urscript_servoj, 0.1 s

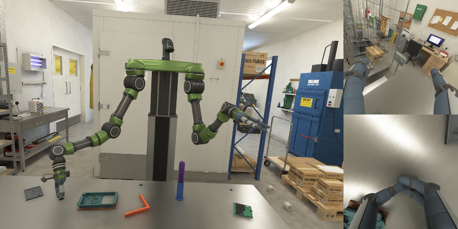R joints 43 24 59 41 -79 92, 522 -536 786, 1 0 -100, -79 -61 0, 0, tips 0 -1 137, 12 5 142, -12 5 141. L joints 25 15 126 30 -61 91, 637 463 1252, 75 60 -29, 66 -73 19, 126, tips 0 75 146, 12 -74 147, -12 -74 147. Torso joints 673. Base. Camera 1473 0 1433, -98 5 -17, 4 100 6
servoj([0.7523, 0.4231, 1.0287, 0.7071, -1.3736, 1.6110]) # right
rq_move(255) # right
set_thumb([0.000, -0.001, 0.137]) # right
set_index([0.012, 0.005, 0.142]) # right
set_middle([-0.012, 0.005, 0.141]) # right
servoj([0.4418, 0.2560, 2.2046, 0.5229, -1.0596, 1.5949]) # left
rq_move(0) # left
set_thumb([0.000, 0.075, 0.146]) # left
set_index([0.012, -0.074, 0.147]) # left
set_middle([-0.012, -0.074, 0.147]) # left
set_torso([0.673])
set_base([0.000, 0.000, 0.0000])

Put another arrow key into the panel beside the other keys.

servoj([0.7490, 0.4278, 0.9995, 0.7100, -1.3499, 1.6022]) # right
rq_move(218) # right
set_thumb([0.000, -0.018, 0.145]) # right
set_index([0.012, 0.017, 0.147]) # right
set_middle([-0.012, 0.017, 0.147]) # right
set_thumb([0.000, 0.075, 0.145]) # left
set_base([0.000, 0.000, 0.0001])
